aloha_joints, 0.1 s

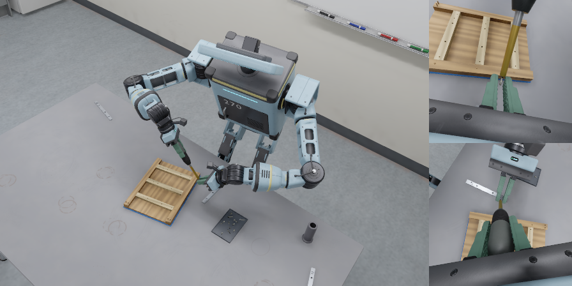R joints 98 45 -64 111 -81 75 -59, 475 -105 982, -1 58 -82, 87 41 28, 31. L joints 88 35 -79 103 -88 47 -35, 475 -5 857, 0 -75 -66, -100 0 0, 11. Torso joints 408. Base. Camera 1486 517 2212, -65 -30 -70, -48 87 7
[1.539, 0.610, -1.372, 1.789, -1.538, 0.815, -0.611, 0.10, 1.704, 0.788, -1.114, 1.929, -1.422, 1.313, -1.023, 0.28, 0.408, 0.000, 0.000, 0.000]

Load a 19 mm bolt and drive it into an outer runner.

[1.532, 0.615, -1.371, 1.785, -1.535, 0.813, -0.624, 0.10, 1.715, 0.799, -1.104, 1.931, -1.407, 1.327, -1.015, 0.00, 0.408, 0.000, 0.000, 0.000]
